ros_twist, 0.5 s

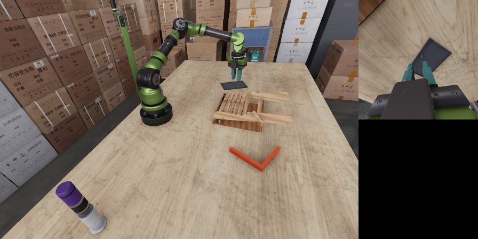R 527 23 76, 9 3 -100, -37 93 0, 25. Camera -134 -724 504, 27 76 -60, 91 -40 -10

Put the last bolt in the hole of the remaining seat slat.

twist: {linear: {x: 0.019, y: 0.032, z: -0.080}, angular: {x: -0.04, y: 0.11, z: 0.02}}
gripper: {position: 0.025}
